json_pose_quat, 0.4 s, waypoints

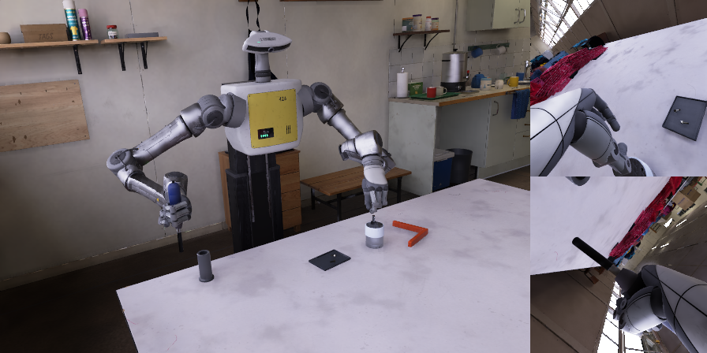R 513 -579 1000, 58 -82 -3, 81 58 -10, 0, tips 23 64 115, 22 41 72, 6 41 72, -10 35 70. L 601 81 903, 0 -8 -100, -92 40 -3, 11, tips 16 -31 122, 18 -70 124, 7 -47 80, -11 -44 71. Base. Camera 1565 -773 1427, -86 42 -29, 46 88 -7
{"right": {"position": [0.513, -0.579, 1.000], "rotation": [0.601, 0.296, 0.653, -0.353], "gripper": 0.000, "thumb": [0.023, 0.064, 0.115], "index": [0.022, 0.041, 0.072], "middle": [0.006, 0.041, 0.072], "ring": [-0.010, 0.035, 0.070]}, "left": {"position": [0.601, 0.081, 0.903], "rotation": [0.022, 0.546, -0.837, 0.033], "gripper": 0.011, "thumb": [0.016, -0.031, 0.122], "index": [0.018, -0.070, 0.124], "middle": [0.007, -0.047, 0.080], "ring": [-0.011, -0.044, 0.071]}, "base": [0.000, 0.000, 0.000]}

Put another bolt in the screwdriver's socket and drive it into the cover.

{"right": {"position": [0.514, -0.584, 0.997], "rotation": [0.598, 0.299, 0.656, -0.351], "thumb": [0.024, 0.071, 0.111], "index": [0.023, 0.046, 0.061], "middle": [0.006, 0.049, 0.061], "ring": [-0.010, 0.046, 0.055]}, "left": {"position": [0.602, 0.076, 0.903], "rotation": [0.021, 0.546, -0.837, 0.031], "thumb": [0.016, -0.032, 0.122], "index": [0.018, -0.069, 0.123]}}
